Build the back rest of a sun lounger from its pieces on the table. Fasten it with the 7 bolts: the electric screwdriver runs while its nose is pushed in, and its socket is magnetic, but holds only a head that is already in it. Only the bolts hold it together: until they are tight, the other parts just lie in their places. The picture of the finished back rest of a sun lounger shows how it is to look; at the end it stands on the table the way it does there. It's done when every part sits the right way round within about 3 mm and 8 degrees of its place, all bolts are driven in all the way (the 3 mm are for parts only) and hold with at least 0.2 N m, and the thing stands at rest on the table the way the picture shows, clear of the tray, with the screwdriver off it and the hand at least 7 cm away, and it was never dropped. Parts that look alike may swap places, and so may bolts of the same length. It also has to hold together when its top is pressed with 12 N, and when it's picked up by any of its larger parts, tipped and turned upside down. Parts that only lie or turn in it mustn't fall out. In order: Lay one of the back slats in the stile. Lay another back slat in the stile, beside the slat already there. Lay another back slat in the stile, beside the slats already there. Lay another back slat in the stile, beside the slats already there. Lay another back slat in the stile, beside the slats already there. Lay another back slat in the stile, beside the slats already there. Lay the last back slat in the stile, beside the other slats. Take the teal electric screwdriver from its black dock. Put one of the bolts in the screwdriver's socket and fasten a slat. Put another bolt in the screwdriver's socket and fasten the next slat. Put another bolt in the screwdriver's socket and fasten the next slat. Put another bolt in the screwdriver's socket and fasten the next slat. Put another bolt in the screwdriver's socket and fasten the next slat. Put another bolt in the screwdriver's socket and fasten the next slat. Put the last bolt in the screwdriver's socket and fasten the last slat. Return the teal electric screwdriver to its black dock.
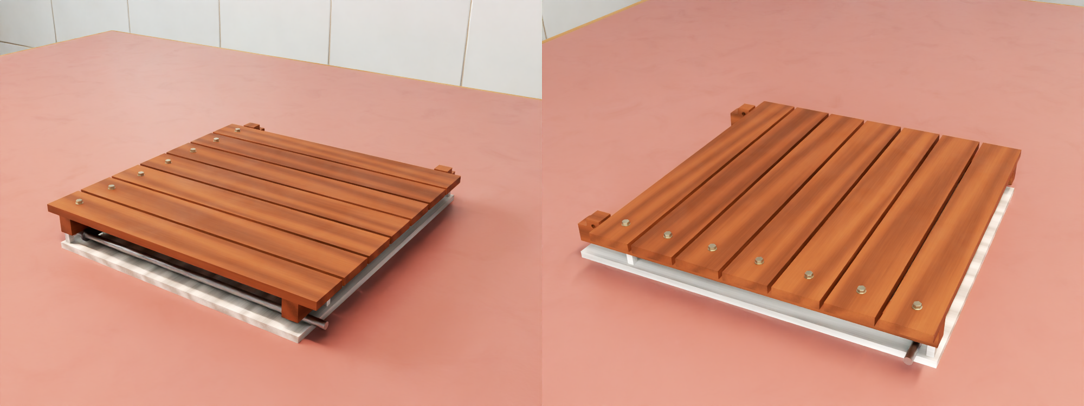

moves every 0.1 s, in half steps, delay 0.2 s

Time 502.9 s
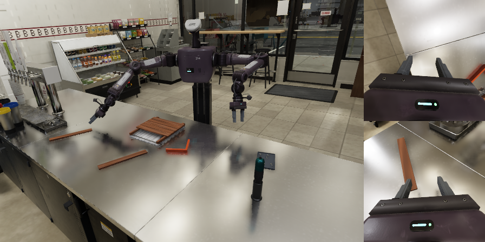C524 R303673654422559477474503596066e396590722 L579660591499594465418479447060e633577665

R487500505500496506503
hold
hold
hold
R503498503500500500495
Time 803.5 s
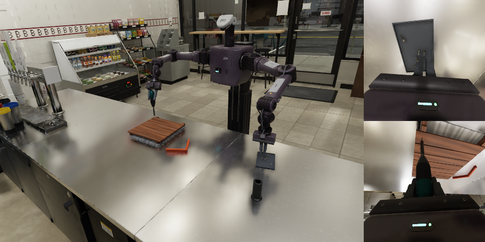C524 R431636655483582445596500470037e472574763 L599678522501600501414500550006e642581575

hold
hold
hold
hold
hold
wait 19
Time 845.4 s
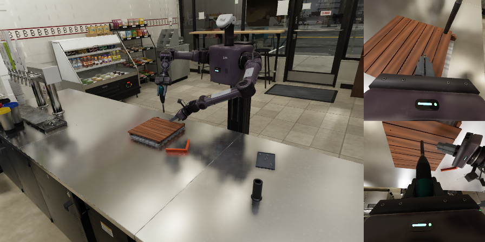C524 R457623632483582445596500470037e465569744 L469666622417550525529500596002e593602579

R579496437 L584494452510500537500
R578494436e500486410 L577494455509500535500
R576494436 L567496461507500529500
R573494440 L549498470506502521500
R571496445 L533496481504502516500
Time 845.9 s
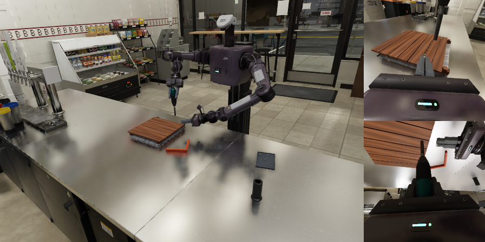C524 R478622613483582445596500470037e464566721 L490664609406520528528500596002e617607577

R560500455e519490426 L516498492
R546502465 L506500500
R528500478
R514502492
R506500500
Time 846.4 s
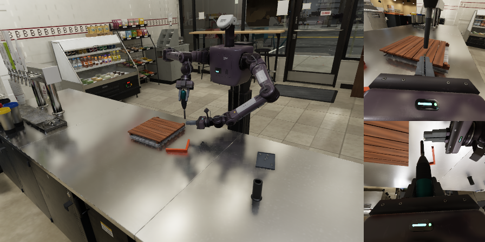C524 R492623601483582445596500470037e468564703 L494664606405513529529500596002e621608578

hold
L501498502
hold
R501498502502500499500
hold
hold
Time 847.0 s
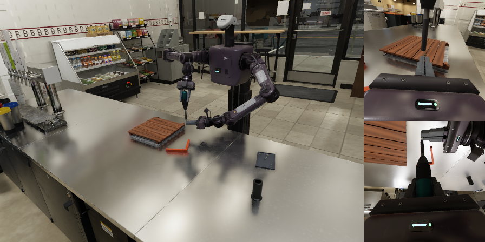C524 R493624600483582446596500471037e468564702 L494664606405513529529500596002e621608578

hold
hold
hold
R501496504
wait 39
R502502506
R502508510
R502510510
R500508506
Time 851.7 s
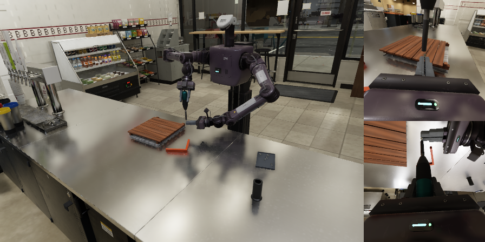C524 R493624601484582446596500471037e468565703 L494664606405513529529500596002e621608578

R500506504
R500502506
R501500508
R498498507 L501496502
R497498503 L501496502501498502500
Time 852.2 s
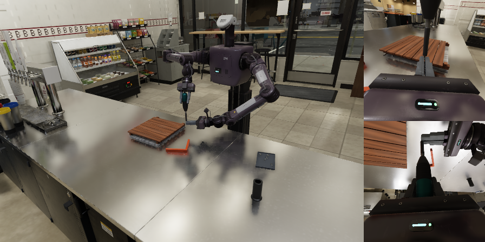C524 R493627601484582445596499471037e467566704 L494664606405513529529500596002e621608578

R497498499
R501498497
R504498499
R507498502
R507498506
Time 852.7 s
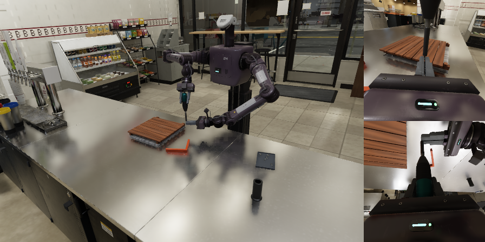C524 R493627601484583446596499471037e468566703 L494664606405512528528500596002e621609578

R505498507
R501498508
R498498505
R498498501
hold
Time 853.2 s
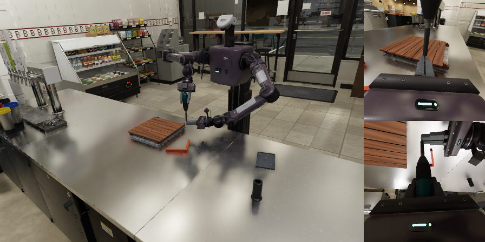C524 R493627601483582445596500471037e468566703 L494664606405512528529500596002e621609578

hold
hold
hold
hold
hold
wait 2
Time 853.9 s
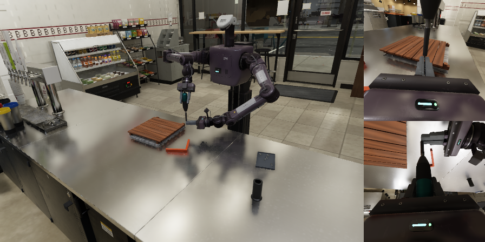C524 R493627601484582446596500471037e468566703 L494664606405512528528500596002e621609578

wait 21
R501502502
R501504504
R501506504
R503510503
R503510503
R503508503
hold
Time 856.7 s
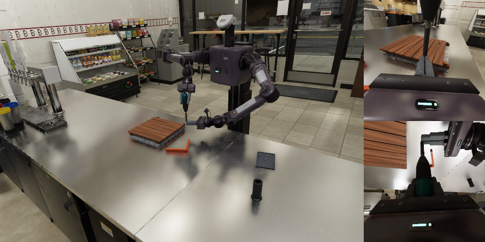C524 R493628601483582446596500471037e468567703 L494665606405513528528500596001e621609578

hold
hold
R501502504
R501498504
hold
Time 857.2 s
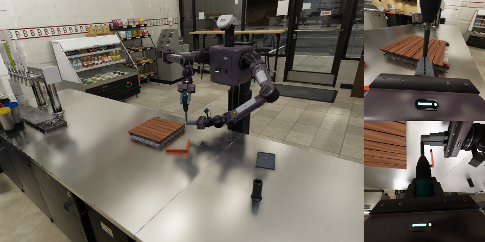C524 R493628601483582446596500471037e468567703 L494664606405513528529500596001e621609578

R501500504
hold
hold
hold
hold
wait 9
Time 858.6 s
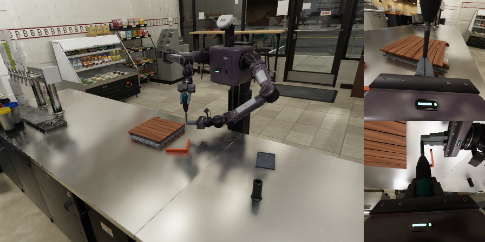C524 R493628601483582446596500471037e468567703 L494664606405513528528500596000e621609578

hold
hold
hold
hold
hold
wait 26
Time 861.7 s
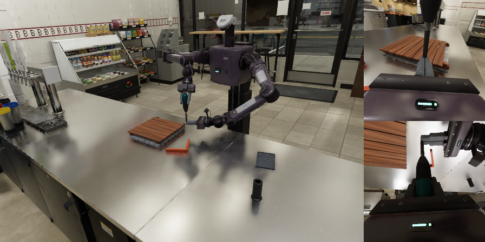C524 R493628601483582446596500471037e468567703 L494664606405513528528500596000e621609578

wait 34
L501496502500500500514
L501496502500500500509
hold
hold
hold
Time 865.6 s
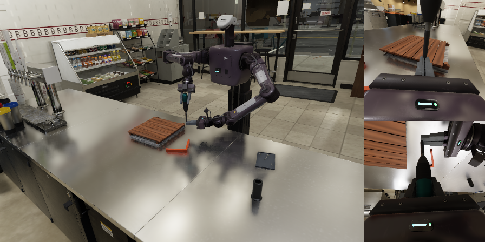C524 R493628602484583446596500471037e468567703 L494664606405513528528500596015e621608578

R500496500 L505496502
R501494502 L513496499
R492492507e498494507 L527496492501500497500
R482490515 L540498480503500492500
R468488523 L554504468509498484500
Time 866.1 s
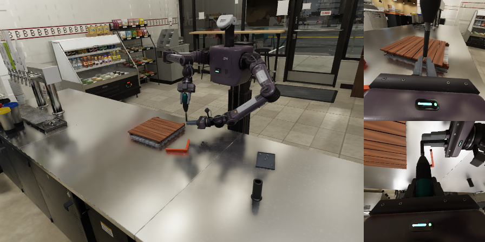C524 R493628602484583446596500470037e468566703 L497664605405513528528500596009e623607577

R452492531 L568508459511496474500
R439500541 L576510447513494467500
R429504549e484510570 L579512439515492462500
R424508553 L582514434517490461500
R424510553 L582516434516490459500
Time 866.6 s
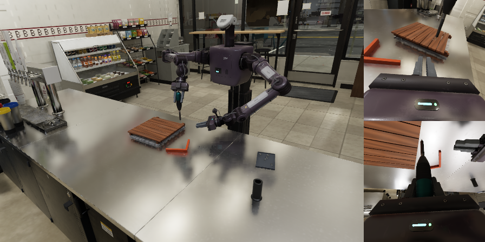C524 R478628611484582446596500471037e464568718 L516666591410534526521482596009e639594577

R425514555 L582516434516488459500
R424508553 L582512434515484460500
R424508553e506504560 L584514433515482460500
R424506553 L582514434513482461500
R423506551 L584512433510480460500
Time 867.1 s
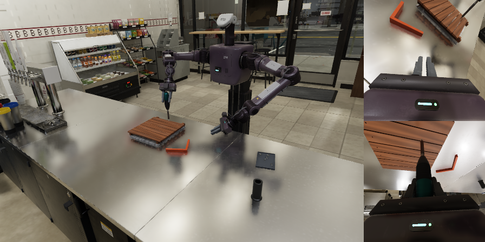C524 R457632625484582446596500471037e464571737 L538670572425562522497464593009e651584580

R423510551 L583510431508478460500
R426514552 L584512433508478460500e496486495
R428510552 L584512435506478461505
R434506547e507500523 L585510433505476462500
R445504541 L588512434505474462500
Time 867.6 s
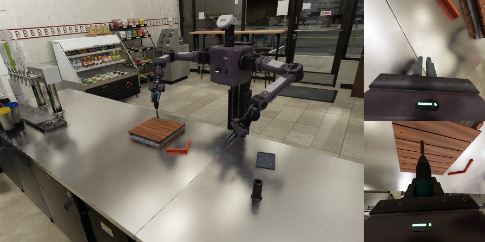C524 R436635639484582446596500471037e466573749 L561674553449585515464463586009e654580581

R462500530 L587512430501472463500
R476500520 L585510431499472464497
R487498510498498501500 L587508430499472464500
L585508431497472465500e460496481
L577506438494474468500
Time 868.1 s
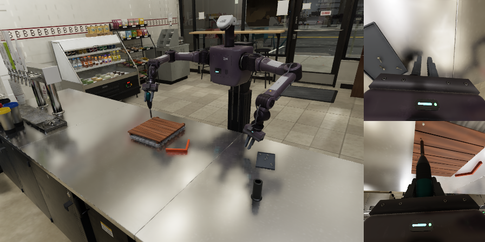C524 R425636646484582445596500471037e468574753 L586677534477597507432479571014e650580579

R503498503 L567504446494478472500
L551504461494484479500
L533502474494490485500
L516500487497496493500
hold
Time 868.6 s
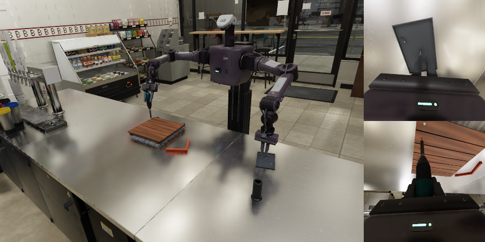C524 R426637646484582445596500471037e468573753 L602678521499600500418499557011e643580576

hold
hold
hold
hold
hold
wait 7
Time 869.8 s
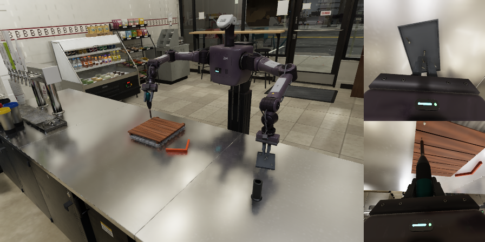C524 R425636646484582445596500471037e468573753 L602678520500600500417500556011e643580575

hold
hold
hold
hold
hold
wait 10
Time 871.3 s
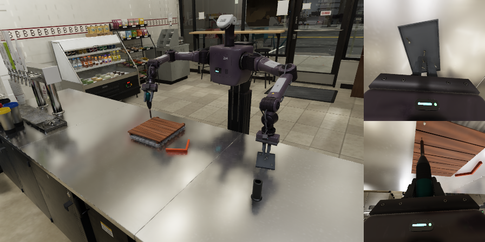C524 R425636646484582445596500471037e468573753 L602678520500600500417500556011e643580575

hold
hold
hold
hold
hold
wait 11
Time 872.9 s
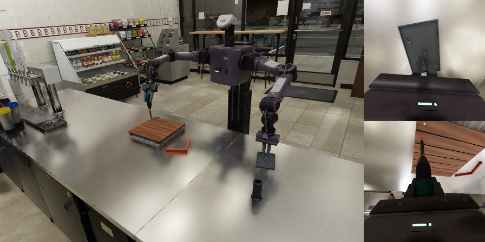C524 R425636646484582445596500471037e468573753 L602678520500600500417500556011e643580575

hold
hold
hold
hold
hold
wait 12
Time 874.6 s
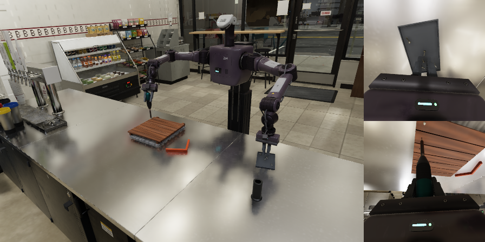C524 R426636646484582445596500471037e468573753 L602678520500600500417500556011e643580575

hold
hold
hold
hold
hold
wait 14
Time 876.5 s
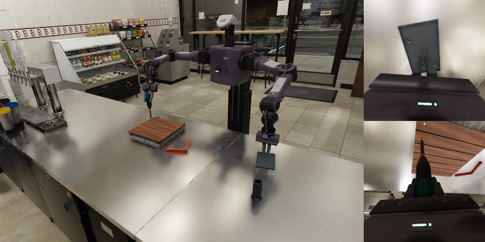C524 R425636646484582445596500471037e468573753 L602678520500600500417500556011e643580575

hold
hold
hold
hold
hold
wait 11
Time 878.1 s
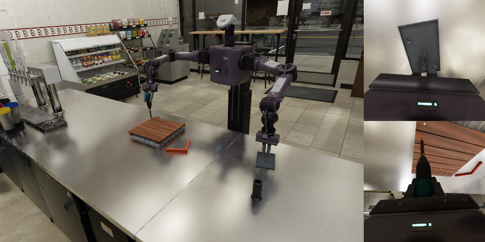C524 R425636646484582445596500471037e468573753 L602678520500600500417500556011e643580575

hold
hold
hold
hold
hold
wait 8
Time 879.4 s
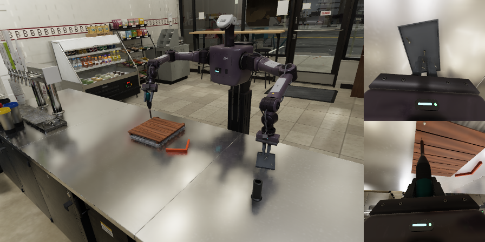C524 R426636646484582445596500471037e468573753 L602678520500600500417500556011e643580575

hold
hold
hold
hold
hold
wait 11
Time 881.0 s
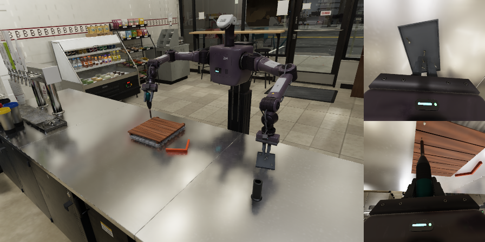C524 R425636646484582445596500471037e468573753 L602678520500600500417500556011e643580575

hold
hold
hold
hold
hold
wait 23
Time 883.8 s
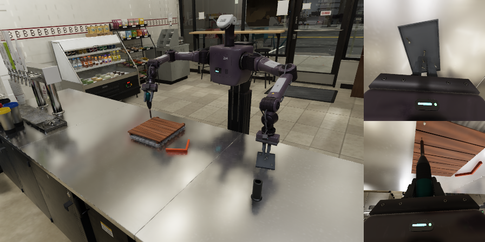C524 R425636646484582445596500471037e468573753 L602678520500600500417500556011e643580575

hold
hold
hold
hold
hold
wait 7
